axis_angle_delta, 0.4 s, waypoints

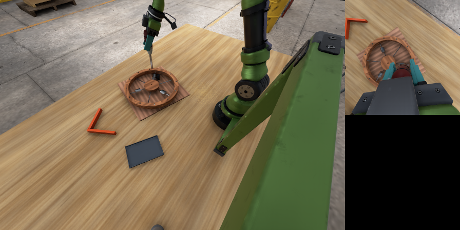R 509 23 211, 29 33 -90, 75 -66 0, 39. Camera 23 444 534, 34 -44 -83, -79 -61 0

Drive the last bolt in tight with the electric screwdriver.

position: 6.7 3.9 -0.8; rotation: -0.39 -0.57 0.72 1.2; gripper: 2.9
